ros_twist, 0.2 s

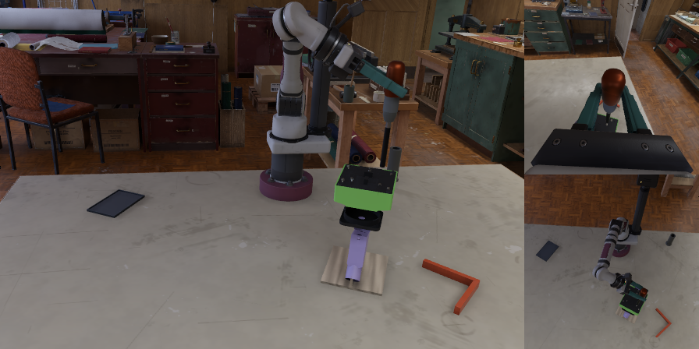R 503 106 456, 22 85 -47, 97 -24 1, 34. Camera 1390 -289 674, -91 14 -40, 14 99 3

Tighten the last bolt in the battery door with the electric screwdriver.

twist: {linear: {x: -0.010, y: -0.017, z: -0.010}, angular: {x: 0.00, y: 0.00, z: 0.00}}
gripper: {position: 0.000}
